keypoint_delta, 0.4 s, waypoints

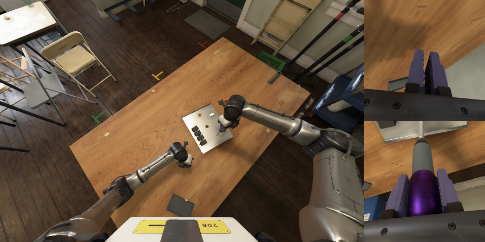R 243 628 212, 10 97 -20, 88 1 47, 36. L 39 816 20, 35 85 -39, 87 -45 -22, 7. Base. Head 0 69. Camera 884, 0 93 36, 100 0 0

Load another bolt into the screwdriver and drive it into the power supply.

R531515521534500518471499484 L517487383465527526476521562 B500500500
